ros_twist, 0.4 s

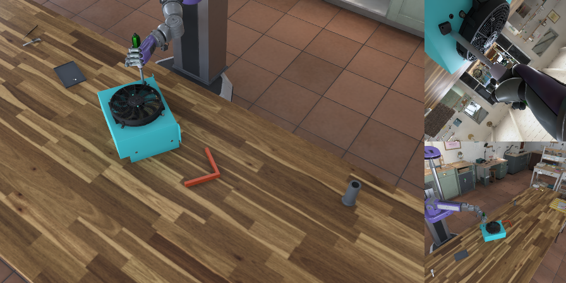R 658 289 272, 65 -76 -9, 75 65 -12, 0, tips 35 64 102, 19 32 74, 5 29 74, -8 26 68, -19 29 64. Base. Camera 1497 1298 1344, -52 -37 -77, -59 81 0

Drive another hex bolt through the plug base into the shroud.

twist: {linear: {x: -0.001, y: -0.001, z: -0.008}, angular: {x: 0.00, y: 0.00, z: 0.00}}
gripper: {position: 0.000}
thumb: {thumb_x: 0.000, thumb_y: 0.000, thumb_z: 0.000}
index: {index_x: 0.000, index_y: 0.000, index_z: 0.000}
middle: {middle_x: 0.000, middle_y: 0.000, middle_z: 0.000}
ring: {ring_x: 0.000, ring_y: 0.000, ring_z: 0.000}
little: {little_x: 0.000, little_y: 0.000, little_z: 0.000}
cmd_vel: {linear: {x: 0.000, y: 0.000}, angular: {z: 0.000}}
